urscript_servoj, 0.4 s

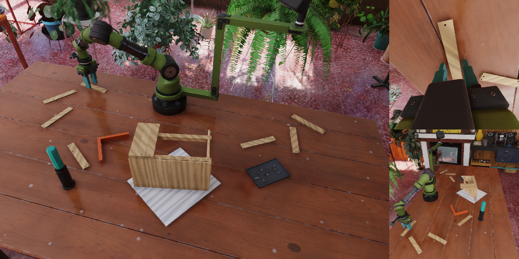R joints 54 50 -54 101 31 66 134, -22 -438 26, 0 0 -100, 98 -18 0, 38. Camera 1028 377 887, -70 -17 -70, -25 97 2
servoj([0.9466, 0.8782, -0.9507, 1.7566, 0.5372, 1.1475, 2.3318])
rq_move(152)

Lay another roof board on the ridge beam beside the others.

servoj([0.9499, 0.8952, -0.9375, 1.7661, 0.5663, 1.1192, 2.3282])
rq_move(195)
